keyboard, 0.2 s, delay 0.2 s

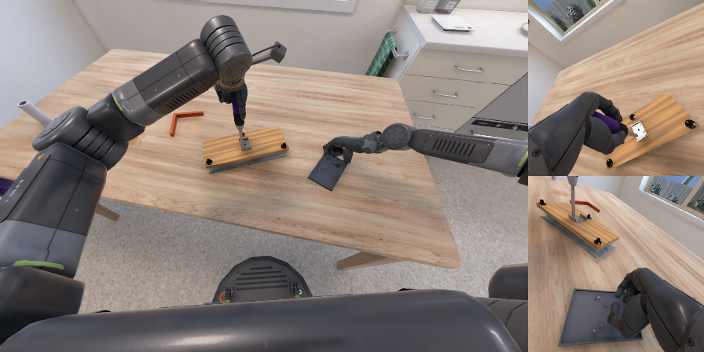R 241 522 388, -27 95 -15, -54 -2 84, 2, tips 17 35 106, 18 59 107, 6 43 74, -10 40 66, -22 39 60. L -66 345 442, 7 100 -4, 30 -6 -95, 19, tips 16 -30 123, 23 -61 124, 7 -67 124, -11 -44 56, -22 -42 51. Base. Head -3 53. Camera 556, 0 85 53, 100 0 0

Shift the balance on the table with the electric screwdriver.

R> x1 L> d1 f1 s1 e6 x15
